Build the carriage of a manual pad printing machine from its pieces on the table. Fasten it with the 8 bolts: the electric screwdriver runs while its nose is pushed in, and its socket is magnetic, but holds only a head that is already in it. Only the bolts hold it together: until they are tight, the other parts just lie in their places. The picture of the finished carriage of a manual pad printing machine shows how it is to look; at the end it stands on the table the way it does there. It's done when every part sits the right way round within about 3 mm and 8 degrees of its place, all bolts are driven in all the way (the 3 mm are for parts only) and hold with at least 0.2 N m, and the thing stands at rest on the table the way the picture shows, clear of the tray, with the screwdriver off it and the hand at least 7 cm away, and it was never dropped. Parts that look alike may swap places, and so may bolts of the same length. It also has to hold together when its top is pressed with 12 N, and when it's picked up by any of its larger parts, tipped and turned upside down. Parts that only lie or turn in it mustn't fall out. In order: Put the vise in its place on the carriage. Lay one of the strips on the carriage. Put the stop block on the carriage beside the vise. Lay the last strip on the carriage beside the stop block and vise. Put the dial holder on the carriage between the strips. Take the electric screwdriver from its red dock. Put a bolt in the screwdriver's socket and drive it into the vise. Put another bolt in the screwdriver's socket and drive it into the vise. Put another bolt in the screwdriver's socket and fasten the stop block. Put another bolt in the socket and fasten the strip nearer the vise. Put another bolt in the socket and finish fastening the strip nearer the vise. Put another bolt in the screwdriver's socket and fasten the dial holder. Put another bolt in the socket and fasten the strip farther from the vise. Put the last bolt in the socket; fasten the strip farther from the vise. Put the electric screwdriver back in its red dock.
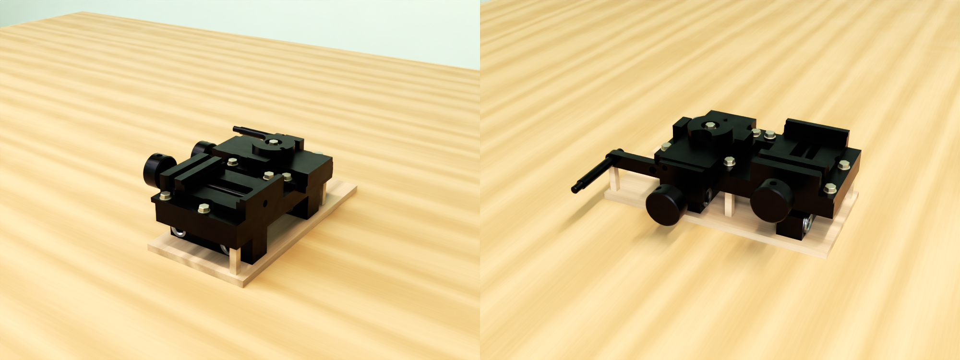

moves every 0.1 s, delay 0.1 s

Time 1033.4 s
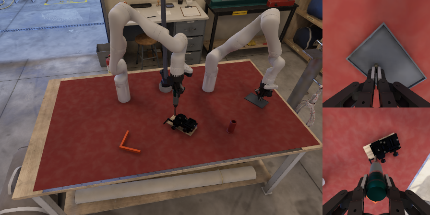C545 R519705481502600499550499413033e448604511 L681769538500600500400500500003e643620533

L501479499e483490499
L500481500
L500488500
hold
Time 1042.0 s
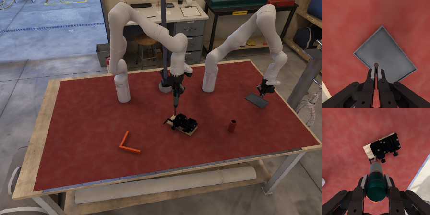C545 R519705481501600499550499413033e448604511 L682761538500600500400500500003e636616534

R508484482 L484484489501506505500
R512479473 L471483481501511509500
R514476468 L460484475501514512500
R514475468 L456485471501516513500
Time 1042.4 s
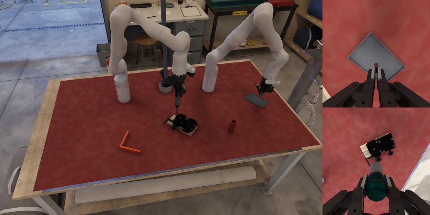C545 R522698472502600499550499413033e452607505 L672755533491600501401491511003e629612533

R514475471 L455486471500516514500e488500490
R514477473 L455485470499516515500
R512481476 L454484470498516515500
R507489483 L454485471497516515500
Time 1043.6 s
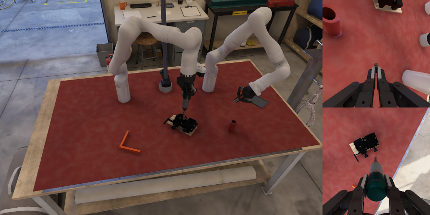C545 R530687456502600499550499413033e462615496 L614738498438578512451450571003e625616522

L454496470490512517500
L454498470490511517500
L453500471490510517500
L454501471489509517500e509524475
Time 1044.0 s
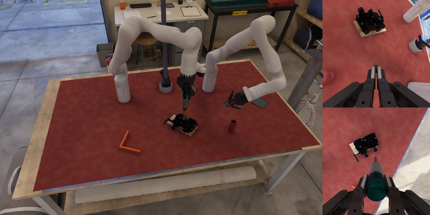C545 R530687456502600499550499413033e461615496 L594736485424563515477452584003e630624513

L454501470488509516500
L453502469487508516500
L453503469487507517500
L454504471487506517500
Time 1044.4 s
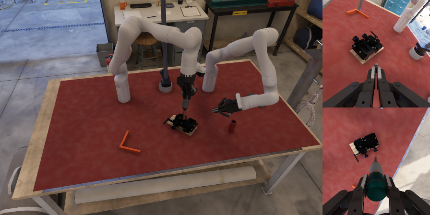C545 R530687456502600499550499413033e461615496 L574736473413546517499464593003e633636502

L453504471487506517500
L454504471487505517500e502540472
L456505472487504516500
L457504474487502515500
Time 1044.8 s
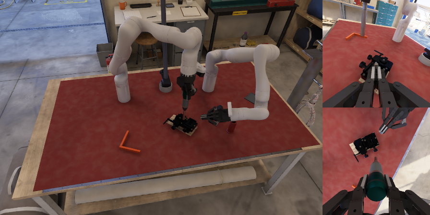C545 R530687456502600499550499413033e461615496 L555738461405527518514484598003e633653490

L458503478489501513500
L463502488493501508500
L470501496
L477500501499499501500e489498496
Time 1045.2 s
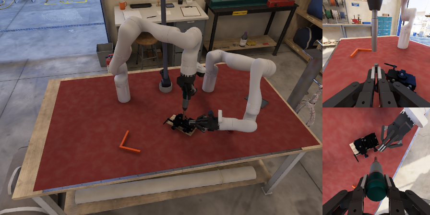C545 R530687456502600499550499413033e462615496 L538738454403514519519499598003e630664483

L484500502
L493500501
hold
hold
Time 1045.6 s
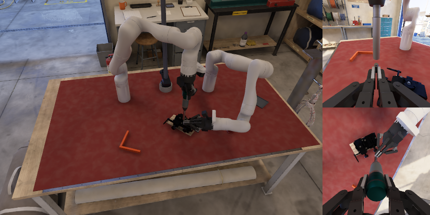C545 R530687456502600499550499413033e462615496 L532738455403514518518500598003e628663482

hold
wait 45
R501502499
R502505499
R502506499
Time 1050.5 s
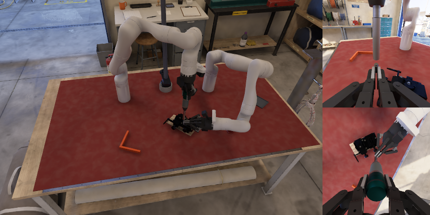C545 R530687456502600499550499413033e462615496 L532738455403514518518499598003e628663482

R501504500
R500502500
R500502500
R500502500
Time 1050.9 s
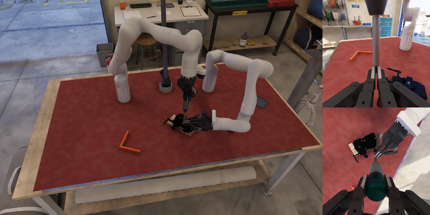C545 R530689456502600499550499413033e462615495 L533738455403514518518499598003e628663482

R500503500
R500505501
R499507500
R499507500
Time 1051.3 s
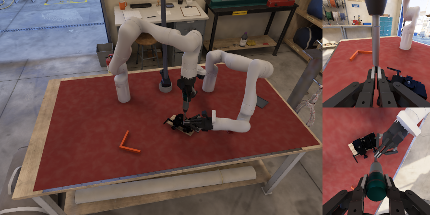C545 R530690456502600499550498413033e461615496 L533739455403514518518499598003e628663482

R500505500
hold
hold
hold
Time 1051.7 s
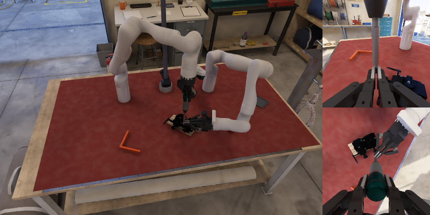C545 R530691456502600499550499413033e462615496 L533739455403514518518499598003e628663482

hold
L500498500
hold
hold
hold
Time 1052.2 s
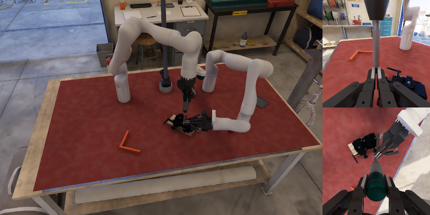C545 R530691456502600499550499413033e462615495 L532739455403514518518499598003e628663482

hold
hold
hold
hold
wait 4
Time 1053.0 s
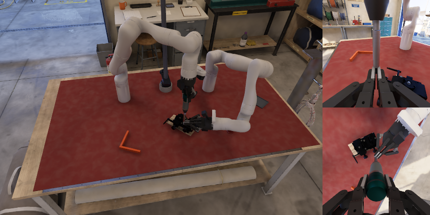C545 R530691456502600499550499413033e462615495 L532739455403514518518500598003e628663482

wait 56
R500502500 L500499500500500500514
R500501500 L500499500500500500506
R500500500
hold
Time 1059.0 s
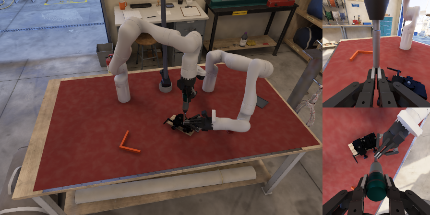C545 R530691456502600500550499413033e462615495 L532738455403515518518500598013e628662482

L501500500
L505502500
L509502499
L515502497
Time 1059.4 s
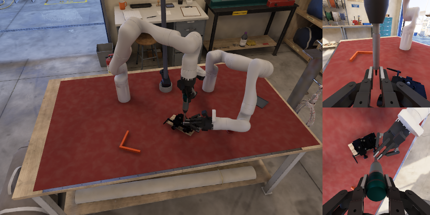C545 R530691456502600500550499413033e461615495 L533738455403514518518500598012e629662483

R499499504 L522500495500500499540
R499502514 L533495493499500495540
R498506527 L542488491498500489540
R497510539 L545479489497500483530
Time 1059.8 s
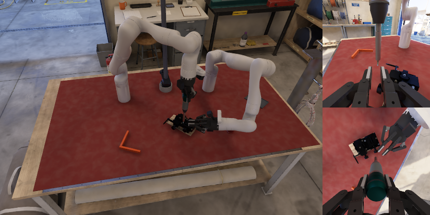C545 R530693459502600499550499413033e460613498 L545737452403519517517500598040e632657487

R495512547 L539476491497500480500
R494512549 L531478495497500481500
R494512547 L522486498498501486500e483468516
R494514543 L510493500499501493500
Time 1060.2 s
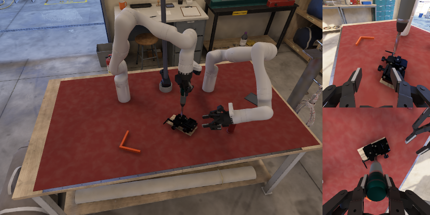C545 R528698479502600499550498413033e454606509 L560728449411544515517500599059e627639496

R494517534
R497518520 L499501500
R499517508
R500512501
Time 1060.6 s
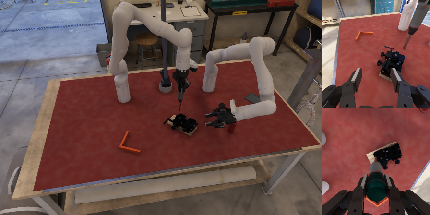C545 R527706491502600499550498413033e453605512 L562727449413547516518499598059e626638496

R500508500
R500504500
R499503500
R500501500
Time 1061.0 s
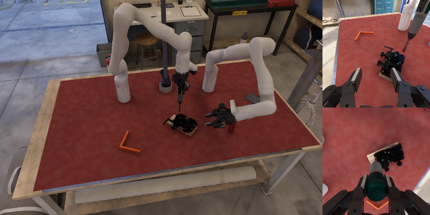C545 R526710491501600499550499413033e454605512 L562727449413547516518499598059e626639496

hold
R500500500
hold
hold
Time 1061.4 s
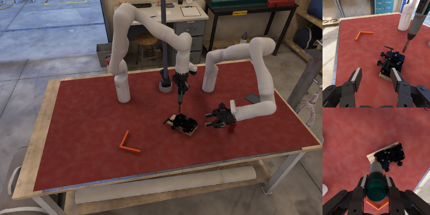C545 R526710491502600499550499413033e454605512 L562727449413547516518499598059e626639496

hold
hold
hold
hold
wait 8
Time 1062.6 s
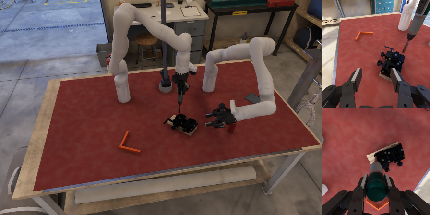C545 R526710491502600499550499413033e454605512 L562727449413547516518499598059e626639496

hold
hold
hold
hold
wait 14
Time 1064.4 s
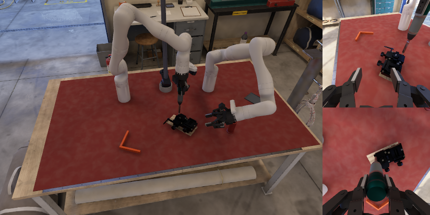C545 R526710491502600499550499413033e454605512 L562727449413547516518499598059e626639496

hold
hold
hold
hold
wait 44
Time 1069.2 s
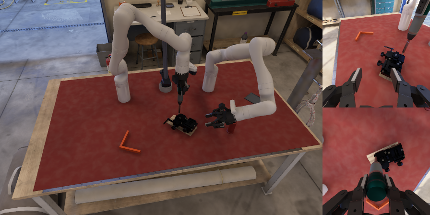C545 R526710491502600499550499413033e454605512 L562727449413547516518499598059e626639496

hold
hold
hold
hold
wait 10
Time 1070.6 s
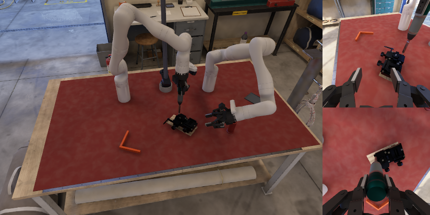C545 R526710491502600499550499413033e454605512 L562727449413547516518499598059e626639496

hold
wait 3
R500500500
R500501500
hold
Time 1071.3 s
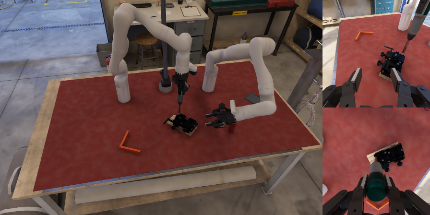C545 R526710491502600499550499413033e454605512 L562727449413547516518499598059e626639496

R500501500
R500501500
R500502501
R500502501
